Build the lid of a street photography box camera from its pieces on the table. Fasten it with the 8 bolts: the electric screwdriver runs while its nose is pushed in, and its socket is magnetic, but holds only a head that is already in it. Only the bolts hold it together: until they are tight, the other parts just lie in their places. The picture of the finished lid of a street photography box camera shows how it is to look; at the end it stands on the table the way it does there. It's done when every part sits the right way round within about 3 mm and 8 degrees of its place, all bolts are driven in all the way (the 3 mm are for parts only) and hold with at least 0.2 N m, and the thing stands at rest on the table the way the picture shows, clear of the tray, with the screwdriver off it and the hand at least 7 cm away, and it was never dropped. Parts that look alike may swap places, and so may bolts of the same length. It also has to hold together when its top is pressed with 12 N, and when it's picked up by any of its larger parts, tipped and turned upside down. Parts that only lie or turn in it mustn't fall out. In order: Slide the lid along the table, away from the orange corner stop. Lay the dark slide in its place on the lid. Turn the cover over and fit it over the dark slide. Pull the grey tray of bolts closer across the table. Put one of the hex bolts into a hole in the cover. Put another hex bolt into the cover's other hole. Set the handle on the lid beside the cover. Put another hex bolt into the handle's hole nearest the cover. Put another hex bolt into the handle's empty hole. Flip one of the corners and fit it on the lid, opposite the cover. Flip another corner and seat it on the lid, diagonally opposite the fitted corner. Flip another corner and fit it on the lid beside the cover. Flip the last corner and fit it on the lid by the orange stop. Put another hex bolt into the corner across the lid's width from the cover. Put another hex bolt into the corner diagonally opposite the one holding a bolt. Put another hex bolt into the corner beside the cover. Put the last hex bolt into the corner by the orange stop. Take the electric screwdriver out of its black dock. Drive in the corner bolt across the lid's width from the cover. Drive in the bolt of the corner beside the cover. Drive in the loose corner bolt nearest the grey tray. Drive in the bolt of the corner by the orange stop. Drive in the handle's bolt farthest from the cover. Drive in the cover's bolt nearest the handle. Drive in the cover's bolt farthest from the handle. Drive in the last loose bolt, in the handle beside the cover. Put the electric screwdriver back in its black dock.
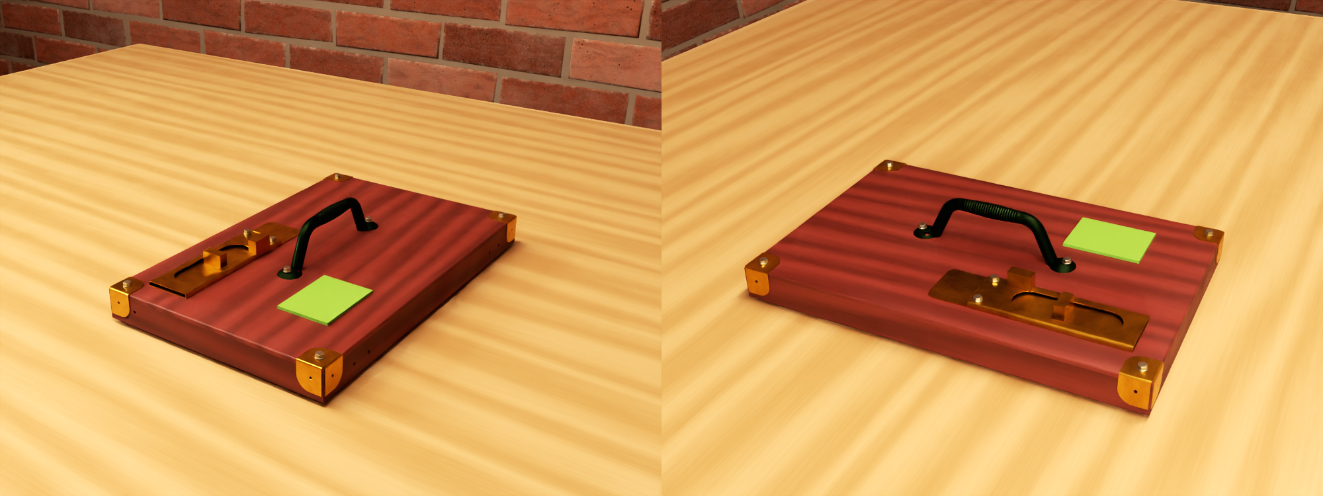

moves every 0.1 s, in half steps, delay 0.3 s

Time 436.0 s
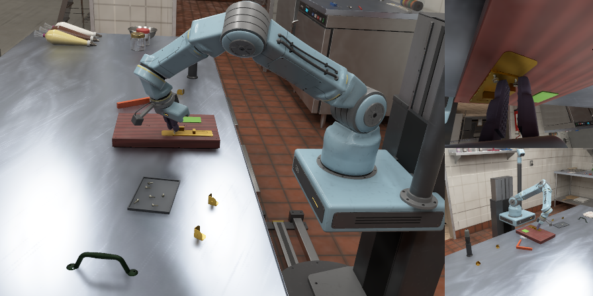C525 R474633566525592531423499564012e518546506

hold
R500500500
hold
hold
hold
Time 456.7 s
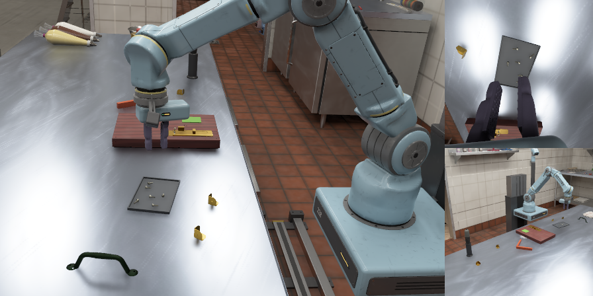C525 R471604469501600495408499461021e544519461

hold
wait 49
R500500497500498500500
R499496489497492497500
R496494476494484498504
R494492467491478495500
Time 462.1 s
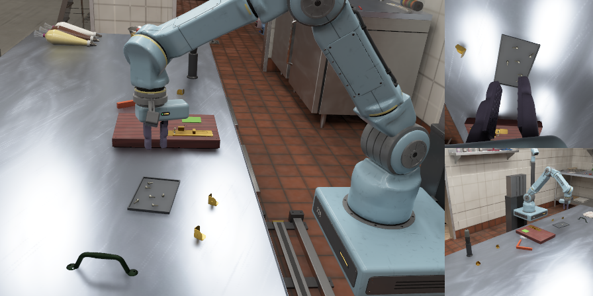C525 R471604470502600495408499461021e543519462

R494490457489472494500
R489490453488468493500
R490490448488464490500
R490492448489464488500
R492492450490466490500
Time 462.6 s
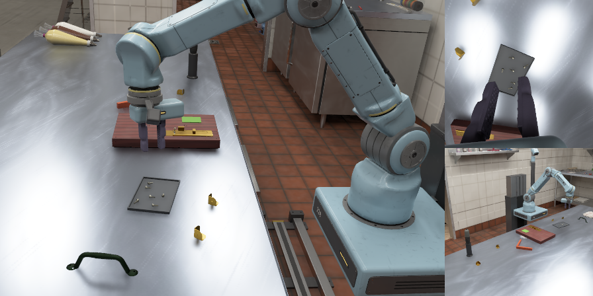C525 R470602463506599489415499447025e542520463

R492494450490466490503
R492498450489466488503
R492498452490466487495
R492500452493466487500
R495502452494466488500
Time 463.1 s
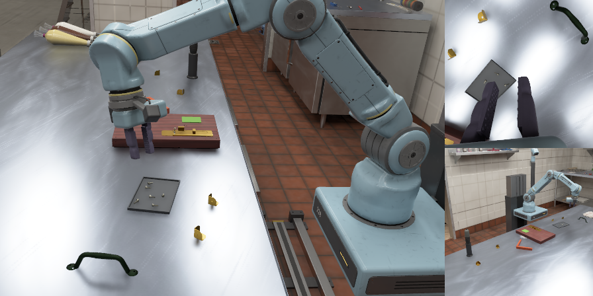C525 R467600449521596484438500422029e534527462

R495504452493464487500
R494508457494464485500
R493514464496466486500
R496522471497468487500
R497526482499474489500
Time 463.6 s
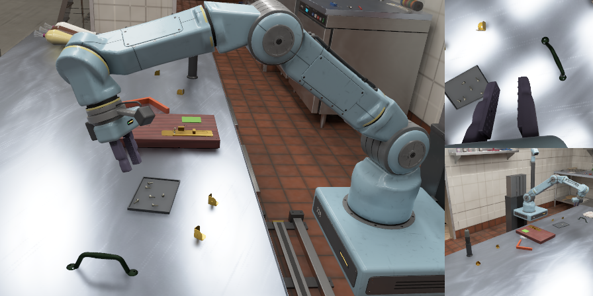C525 R465600435538592487467500406024e525539459

R498532490499486492500
R500528497500496497500
R500516500
hold
hold
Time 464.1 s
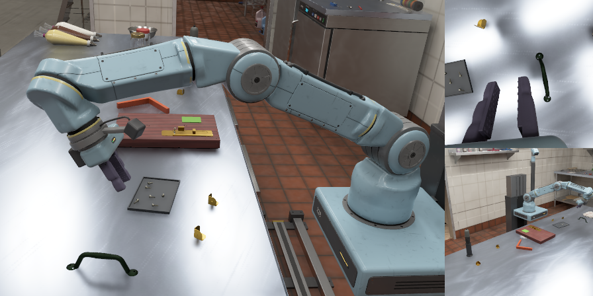C525 R464606429550587496492500400024e517555454

hold
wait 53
R500504497
R498518490
R495536481
R490556468501498498500
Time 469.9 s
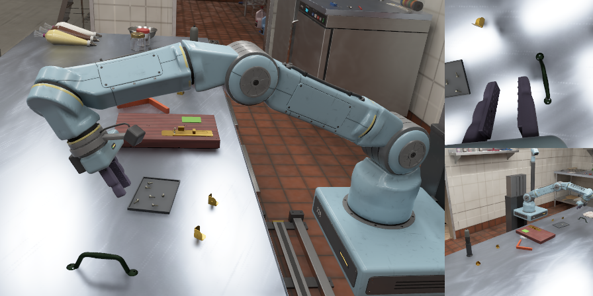C525 R464608429550587496492500400024e516556454

R487568461
R485574462
R485564467
R490548474
R495532483
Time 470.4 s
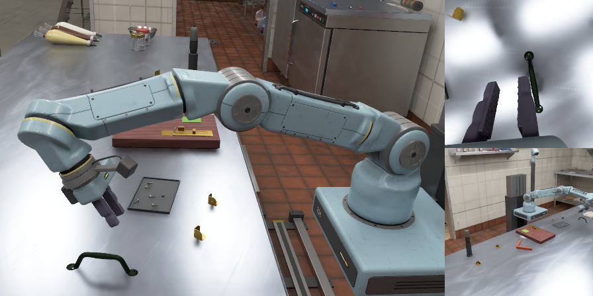C525 R462622421551586497493501400024e513567450

R498514493
hold
hold
hold
hold
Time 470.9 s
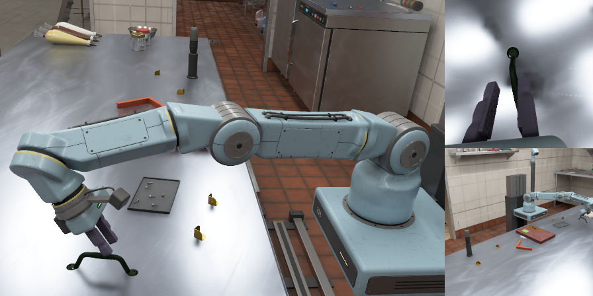C525 R460631416550586497493501400024e510583446

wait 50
R500502500
R500510500501500498500
R498518499
R497524500501502498500
R499522502
R500518503
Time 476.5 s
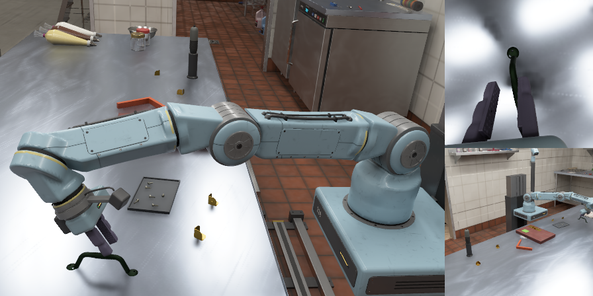C525 R460632416551586497493501400024e510584446

R500510503
hold
R499502502
R500502500500500500482
hold
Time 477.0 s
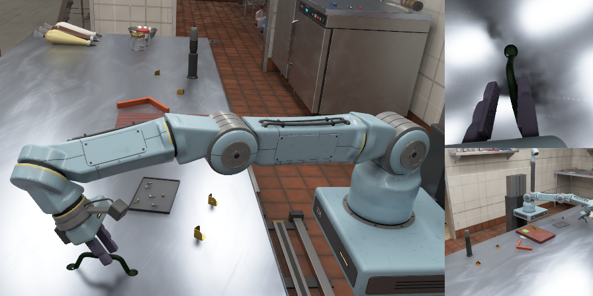C525 R460637417551586497492502400024e510588446

hold
hold
hold
hold
hold
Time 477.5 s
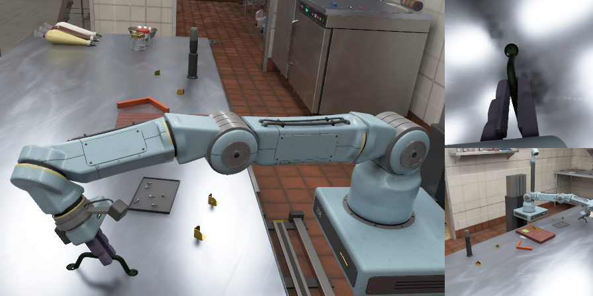C525 R459637417551586497492502400010e510588447

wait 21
R500496500
R500484500
R502470501500502500500
R503458505500508500500
R504454511500514500500
R510458523500520500500
R515466533500526500500
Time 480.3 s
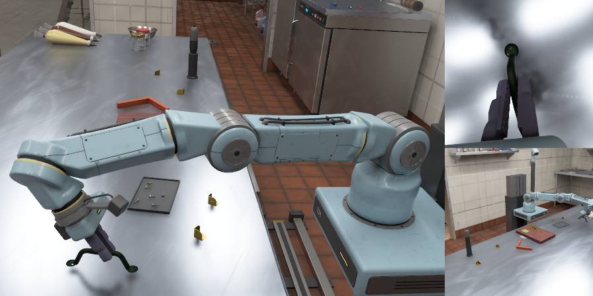C525 R460634417551586497492501400010e510585447

R519470544499530502500
R524474556500532500500
R529476565500536500500
R533476571500538500500
R533476573500538500500
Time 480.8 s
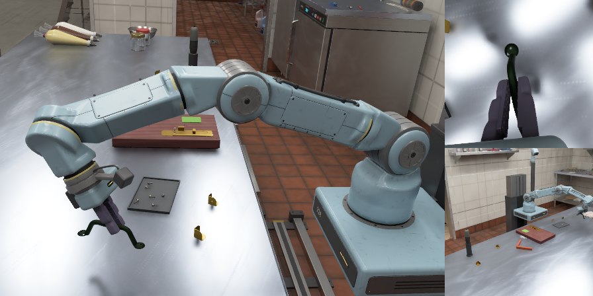C525 R463624424549586486471501404010e514561454

R530478574502536501500
R530480574501536498500
R531480576501538498500
R528482580500538500500
R526484583500538500500
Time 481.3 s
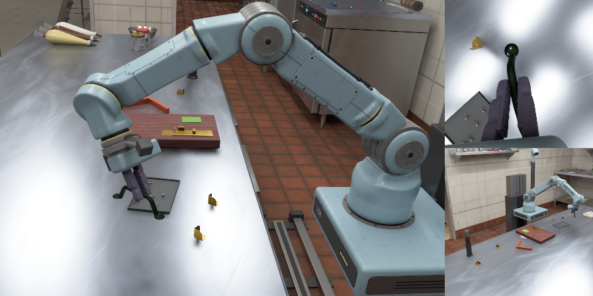C525 R471617443541586470439500420010e524538466

R523486583500538500500
R520486583500538500500
R517488584500538500500
R514492584500538500500
R513492583501536498500
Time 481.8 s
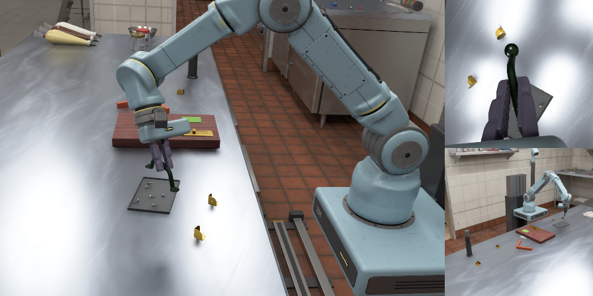C525 R479613465527586457415500447010e533525477

R510494583501536498500
R507496583500538500500
R506496582502538501500
R504494583502538501500
R500496582500538500500e501502524
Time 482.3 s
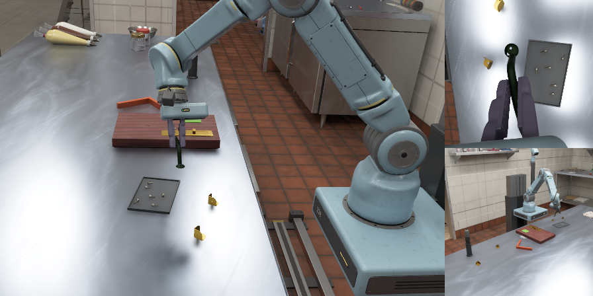C525 R483611488511586450402501481010e539520487

R497500583500538500500
R494502580500538500500
R491500581502538501500
R488500578502538501500
R485500578500538500500
